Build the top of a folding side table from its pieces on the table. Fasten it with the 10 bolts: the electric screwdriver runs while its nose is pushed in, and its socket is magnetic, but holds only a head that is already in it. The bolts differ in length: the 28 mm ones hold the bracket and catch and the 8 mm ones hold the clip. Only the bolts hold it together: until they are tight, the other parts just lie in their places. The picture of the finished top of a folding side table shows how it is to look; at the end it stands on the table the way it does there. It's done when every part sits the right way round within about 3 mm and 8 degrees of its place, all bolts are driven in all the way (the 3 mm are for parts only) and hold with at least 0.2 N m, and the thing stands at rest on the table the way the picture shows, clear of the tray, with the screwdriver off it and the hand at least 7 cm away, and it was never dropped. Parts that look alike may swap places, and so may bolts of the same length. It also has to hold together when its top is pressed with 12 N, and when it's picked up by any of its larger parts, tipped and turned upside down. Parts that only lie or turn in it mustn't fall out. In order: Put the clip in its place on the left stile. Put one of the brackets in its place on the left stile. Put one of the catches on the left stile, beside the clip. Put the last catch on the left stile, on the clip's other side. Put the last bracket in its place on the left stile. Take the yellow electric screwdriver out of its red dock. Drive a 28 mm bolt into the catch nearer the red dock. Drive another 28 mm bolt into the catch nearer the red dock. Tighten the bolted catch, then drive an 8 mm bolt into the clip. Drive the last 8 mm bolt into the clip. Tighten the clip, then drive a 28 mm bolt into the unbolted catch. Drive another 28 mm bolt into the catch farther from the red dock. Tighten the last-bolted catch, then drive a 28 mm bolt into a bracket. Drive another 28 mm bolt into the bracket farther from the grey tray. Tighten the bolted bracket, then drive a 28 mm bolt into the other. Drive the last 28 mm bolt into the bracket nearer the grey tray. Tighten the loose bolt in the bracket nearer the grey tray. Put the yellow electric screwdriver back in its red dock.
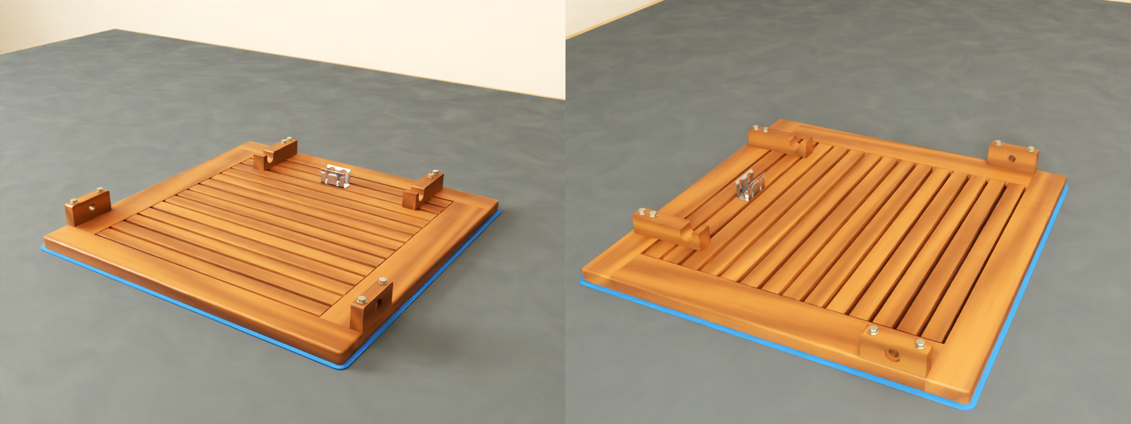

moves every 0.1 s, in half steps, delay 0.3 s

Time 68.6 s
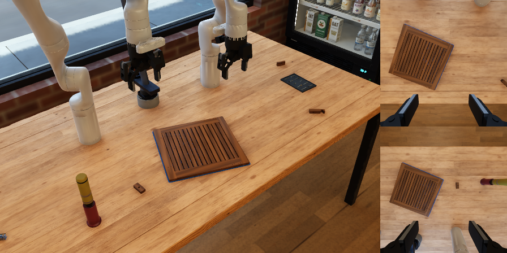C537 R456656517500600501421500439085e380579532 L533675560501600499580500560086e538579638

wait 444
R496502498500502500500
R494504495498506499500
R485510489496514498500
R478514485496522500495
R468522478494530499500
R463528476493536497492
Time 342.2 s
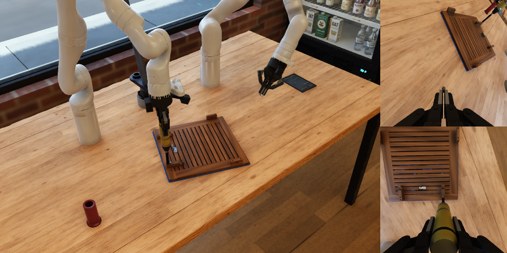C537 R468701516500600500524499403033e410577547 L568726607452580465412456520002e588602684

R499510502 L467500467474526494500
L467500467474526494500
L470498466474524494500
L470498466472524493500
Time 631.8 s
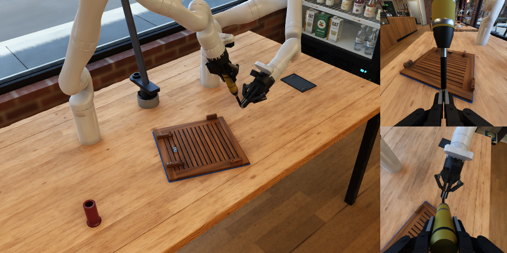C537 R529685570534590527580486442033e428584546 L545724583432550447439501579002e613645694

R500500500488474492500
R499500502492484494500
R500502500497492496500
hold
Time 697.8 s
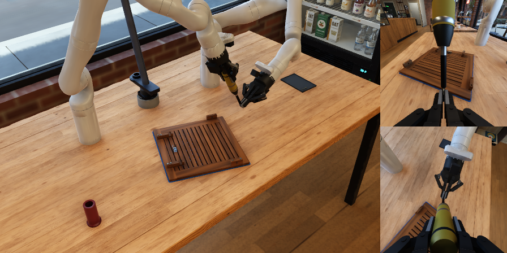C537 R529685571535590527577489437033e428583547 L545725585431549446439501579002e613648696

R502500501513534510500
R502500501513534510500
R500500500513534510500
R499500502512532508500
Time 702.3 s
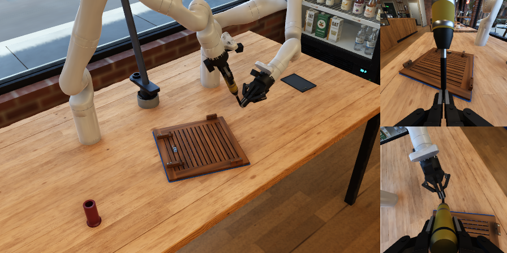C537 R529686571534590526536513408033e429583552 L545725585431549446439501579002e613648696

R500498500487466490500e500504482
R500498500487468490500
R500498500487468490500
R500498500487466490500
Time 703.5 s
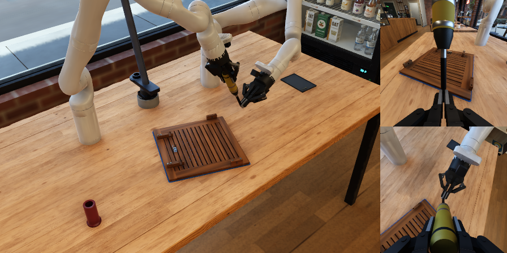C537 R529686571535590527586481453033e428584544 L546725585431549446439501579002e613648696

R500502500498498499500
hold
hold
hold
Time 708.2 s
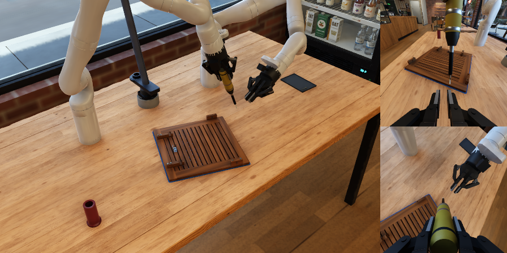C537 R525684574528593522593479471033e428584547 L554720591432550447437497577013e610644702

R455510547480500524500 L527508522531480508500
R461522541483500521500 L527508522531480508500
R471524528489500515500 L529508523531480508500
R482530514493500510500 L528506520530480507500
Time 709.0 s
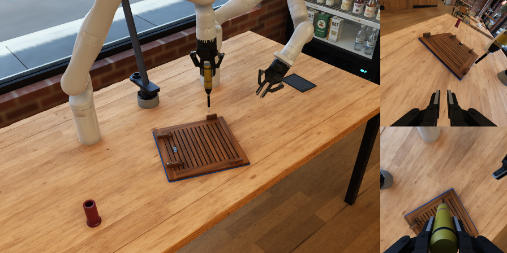C537 R510689589502600500596498473033e436585564 L566722600439564453422462549013e601623699

R498498499499500502500 L531506524529476505503
L529508523528476507500
L526508524526474506500
L526510524527474504497
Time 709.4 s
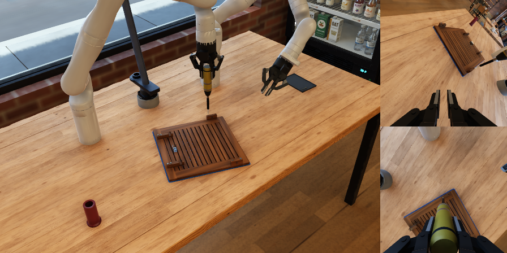C537 R510691589502600500596499473033e438586563 L572724606444571457417450526013e596614695

L527512526527474504495
L529510527527472504500
L529508527525472503500
L529506523523472502500
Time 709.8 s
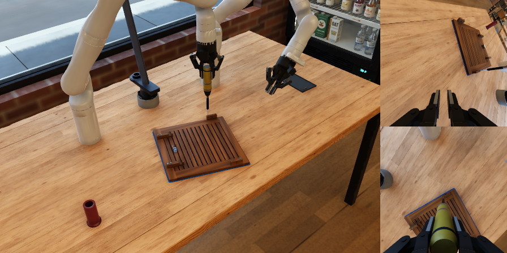C537 R510691589501600500596499473033e438586564 L578726611449576461417444499010e592608690

L529506523523472502500
L529504523523472502500
L528504524524472500500
L530506525524470500500
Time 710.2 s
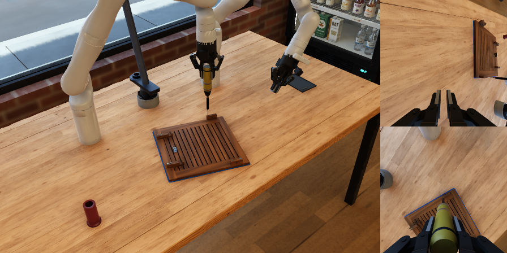C537 R510691589501600500596499473033e438586564 L584727616454582465422444472011e588603686

L529506523521470501500
L529506523521470501500
L530502521522470500500
L529500523521468499500
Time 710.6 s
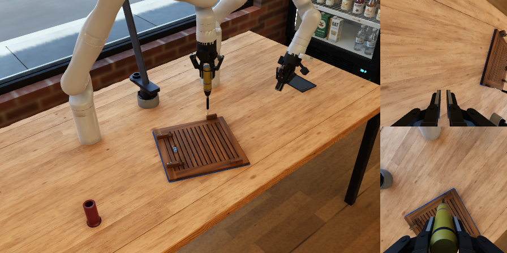C537 R510691589501600500596499473033e438586564 L590728621460587470431450447011e584598680

L528502524521468499500
L527502526521468499500
L527502526519468498500
L531500528519466498500
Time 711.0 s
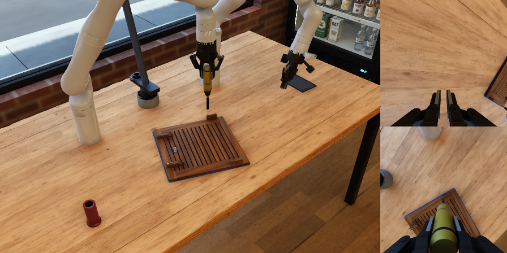C537 R510691589501600500596499473033e438586564 L595729626465590474444458429011e582595676

L533500524517466497500
L533502524517468497500
L530502525517468497500
L526502524517466497500
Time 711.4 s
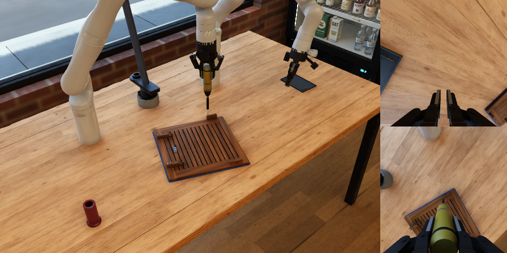C537 R510691589501600500596499473033e438586564 L602729632472594480466470411011e579593671

L526500524516466494500
L526502524514466493500
L529504523514466493500
L529510523513466495500
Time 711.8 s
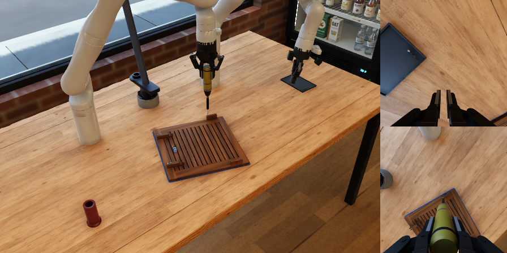C537 R510691589501600500596499473033e438586564 L608729637479597485488482402011e577592667

L530510521514466493500
L525514521512464493500
L525514518511464492500
L525518521511464492500
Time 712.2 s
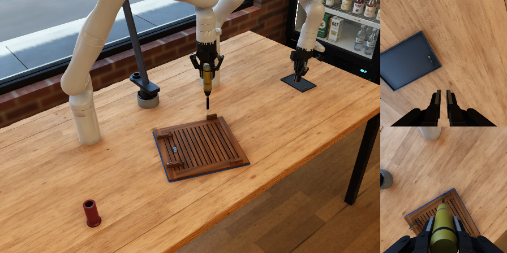C537 R510691589501600500596499473033e438586564 L613730641485598489509490401011e575591662

L525520521511466492500
L524524520511470492500
L520526518508474493500
L513526510504480495500
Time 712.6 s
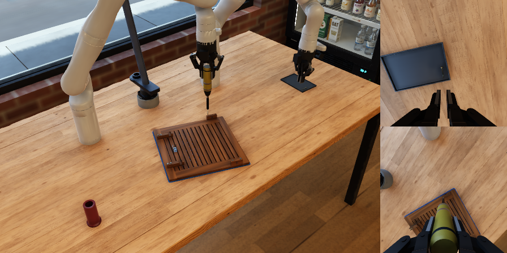C537 R510691589501600500596499473033e438586564 L619733645493600494535497406011e576592657

L506524510504488497500
L503518504
L500512500
L499508497
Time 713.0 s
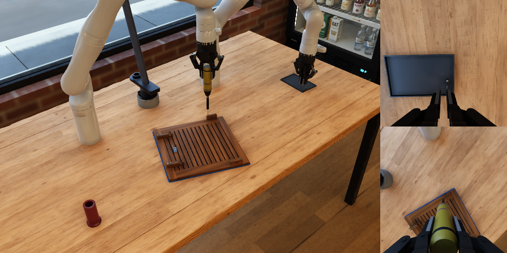C537 R510691589501600500596499473033e438586564 L623739649498600498553500415011e578594653

hold
hold
hold
hold
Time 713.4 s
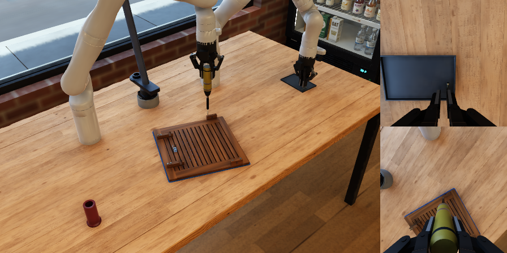C537 R510691589501600500596499473033e438586564 L623742649498600499554500416011e580596651

hold
hold
hold
hold
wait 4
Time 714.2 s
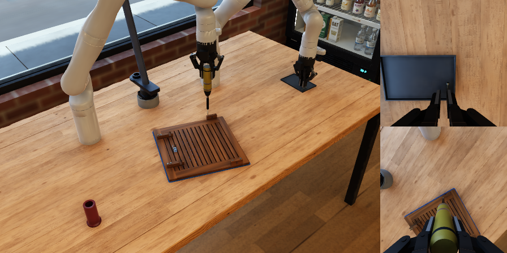C537 R510691589501600500596499473033e438586564 L623742649498600499554500416011e580596651

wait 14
R502500501
L502504501500498500500
R503504499 L502508501
R503504499 L502512501
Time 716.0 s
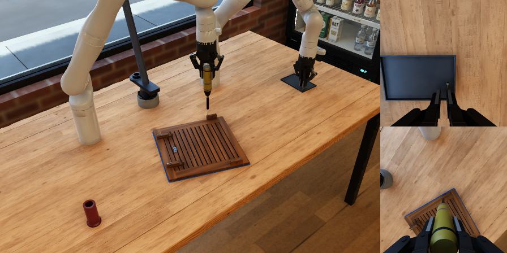C537 R510691589501600500596499473033e438586564 L623742649498600499554500416011e580596651

R501508498 L502510501
R500506500 L502508501
R498506499 L499504502
L496504503
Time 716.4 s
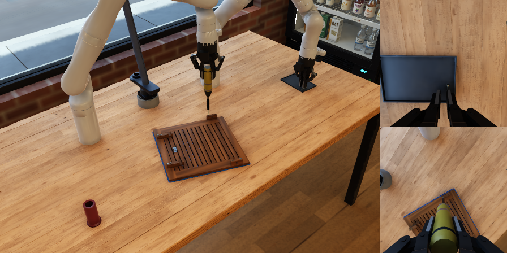C537 R510692589501600500596499473033e439587564 L623743649498600499554500416011e581597651

L494502508
R500504500 L493502510
L490502511
L491502509
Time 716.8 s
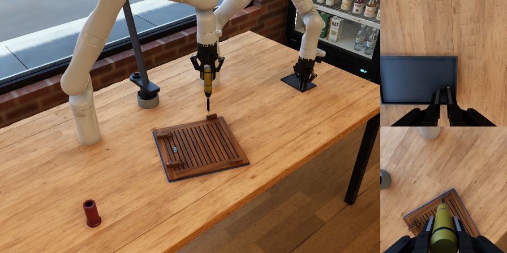C537 R510693589501600500596499473033e439587564 L623744649498600499554500416011e582597651

L492500507
L495496506
L496494505
L499490502
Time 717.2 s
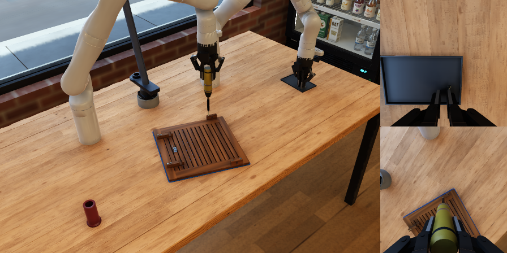C537 R510693589501600500596499473033e439587564 L622744651499600499554500416011e581597653

L500492500
hold
hold
hold
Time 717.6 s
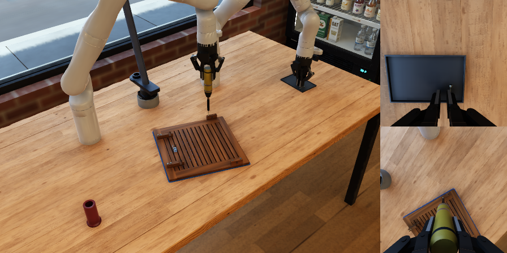C537 R510693589501600500596499473033e439587564 L621743652499600499554500416011e580596653

hold
L500500500
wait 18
L501500498500502500500
R500502500 L503500493500506500500
R498498499 L506502487500512500500
R497496501 L507504486500514500500
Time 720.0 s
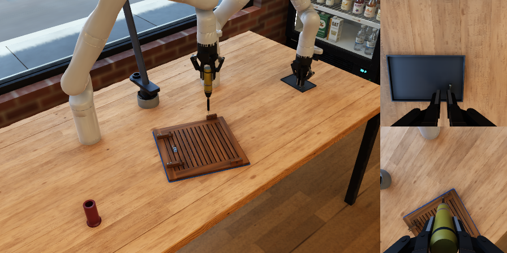C537 R510693589501600500596499473033e439587564 L621742652498600499554500416011e580595653

L506506487500510500500
R500496500 L503510493500506500500
R498498499 L501512498
R498500499 L500510500
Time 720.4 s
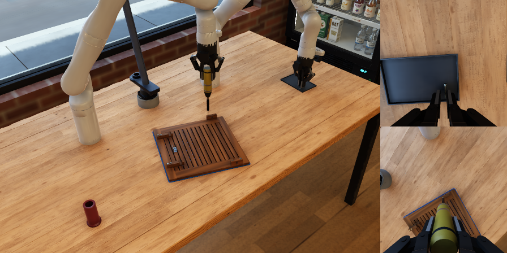C537 R510693589501600500596499473033e439587564 L622743650498600499548500412011e581596653

R500504500 L500506500
R501504498 L500504500
R501504498
hold
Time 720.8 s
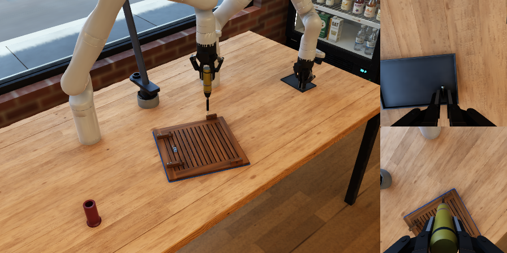C537 R510693589501600500596499473033e439587564 L623745649498600499546500411011e582597652

hold
hold
hold
hold
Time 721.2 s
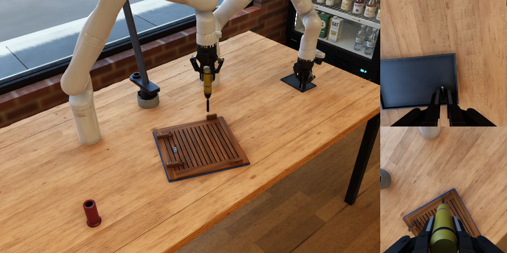C537 R510694589501600500596499473033e439587563 L623745649498600499546500411011e582598652

hold
hold
hold
hold
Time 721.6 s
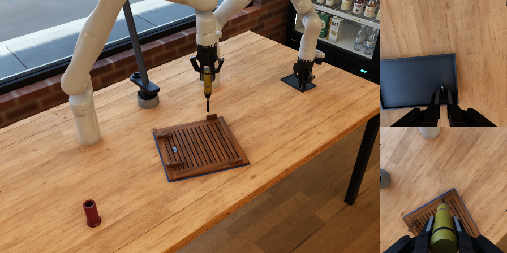C537 R510694589501600500596499473033e439587563 L623745649498600499546500411011e582598652

hold
hold
hold
hold
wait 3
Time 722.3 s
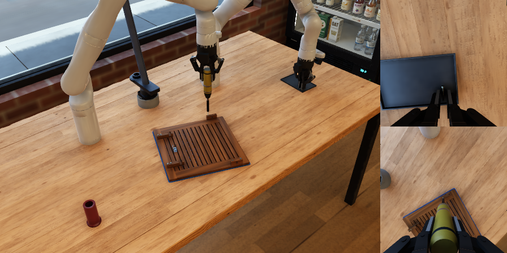C537 R510694589501600500596499473033e439587563 L623745649498600499546500411011e582598652

hold
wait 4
L500502500500500500489
R500500500
R500504500 L501504503
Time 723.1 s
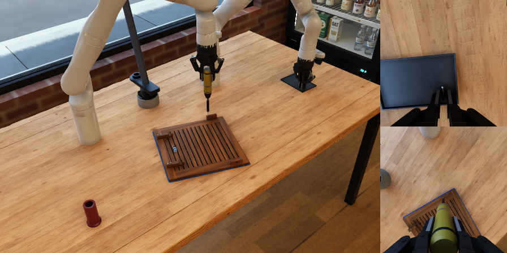C537 R510694589501600500596499473033e439587563 L623745649498600499546500411011e582598652

R500508500
R499514502 L501502503
R499516502
R502516501 L501504503
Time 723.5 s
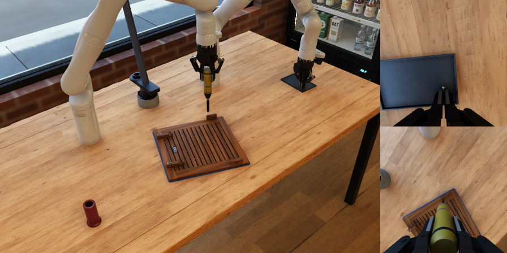C537 R510694589501600500596499473033e439587563 L623745649499600499546500411002e582598652

R503510499
R500504500
L499498502
L499494502
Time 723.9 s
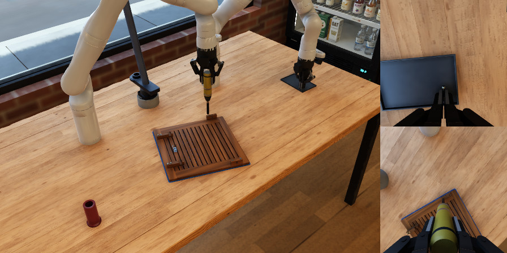C537 R510697589501600500596499473033e440588564 L623745650499600499546500411002e582598652

R498504499 L500482500
L500472500
L503464499
L501462498
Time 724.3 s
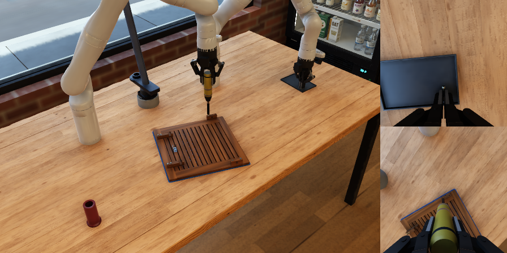C537 R510698589501600500596499473033e441588564 L623745650498600499546500411002e582597653

L501466498
L501476498
L501488498
hold
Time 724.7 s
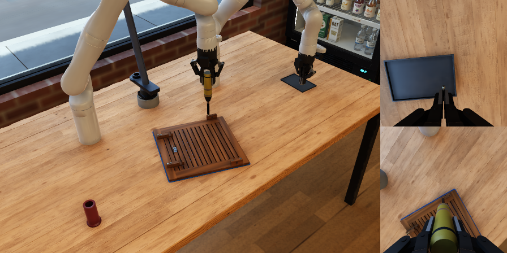C537 R510698589501600500596499473033e440588564 L623738650499600499546500411002e578594653

L500498500
hold
hold
hold
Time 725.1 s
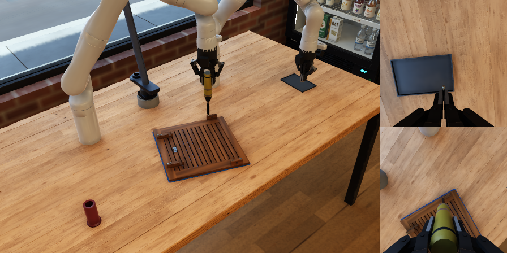C537 R510698589501600500596499473033e440588564 L623734649498600499546500411002e575592653

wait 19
R499500502 L497498496498504499500
R499498502 L494496495496510500500
L487490490495516502500
R498494499 L483486485491522505500
R498496499 L481482480488530506500
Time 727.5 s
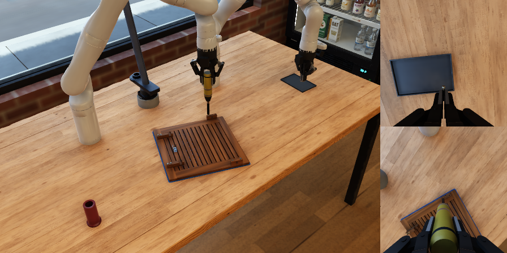C537 R510698589501600500596499473033e440588564 L622734649499600499544499410002e575592653

L480480482486534507500e496492547
R502502501 L477480478485534504500
L474482476485532504500
R500504500 L472488476485532504500
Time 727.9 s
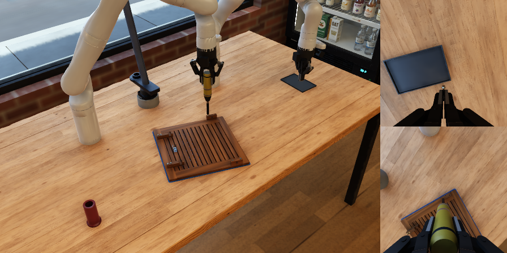C537 R510698589501600500596499473033e440588564 L619731646495600493527494404002e574590658

L473492478485534504500
L471494477485534504500
L472494476484532501500
L472494476482532500500
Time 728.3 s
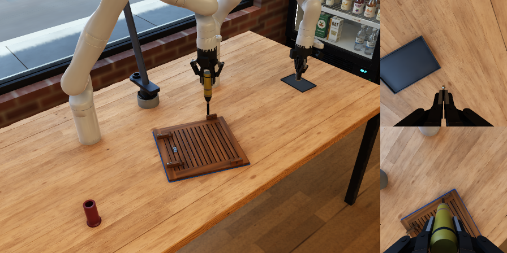C537 R510698589501600500596499473033e440588564 L614728641490598485504485401002e572589666

L471494477482532500500
L472498476482532500500
L472500476481532498500
L474502476481530498500
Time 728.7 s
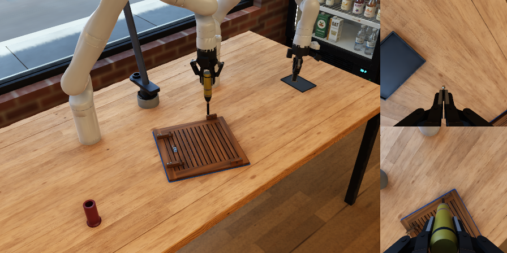C537 R510698589501600500596499473033e440588564 L608727636484596476480474406002e573589672

L472502476481530498500
L472500476481530498500
L471500473479530497500
L474500472480530495500
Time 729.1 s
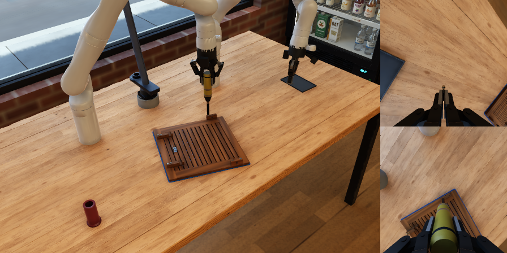C537 R510698589501600500596499473033e440588564 L602727631479593469459463417002e574590678

L473500474478530494500
L473498474478530494500
L472500476478530494500
L473498474477530491500
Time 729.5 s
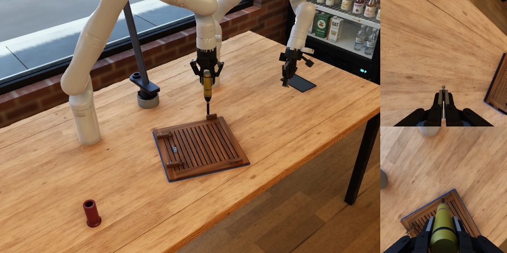C537 R510698589501600500596499473033e440588564 L596727625474589461441454434002e577593684

L473498474477528491500
L471498473476528491500
L471500473476528491500
L472500476476526491500
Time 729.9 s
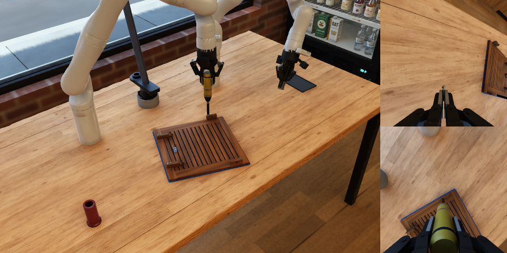C537 R510698589501600500596499473033e440588564 L591727620470584454426449456002e580597691

L472498476476526491500
L472498476477524489500e521540545
L473498474475524488500
L470498475475524488500
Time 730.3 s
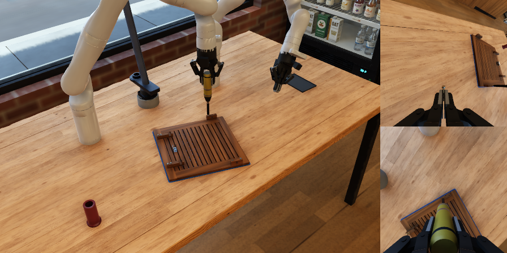C537 R510698589501600500596499473033e440588564 L585726614465577447416449481002e584603699

L473498474476524486500
L473498474476524486500
L473500474474522485500
L472504476473522487500
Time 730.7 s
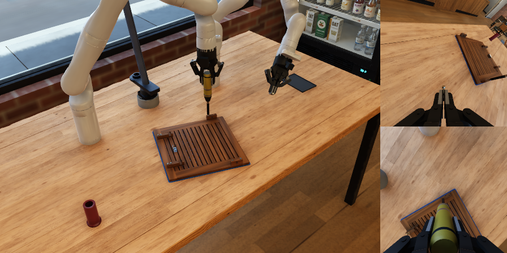C537 R510698589501600500596499473033e440588564 L579726609462571440410456505002e589612708

L473504474474522485500
L474504475474520485500
L472502476475518484500
L472502476472518484500
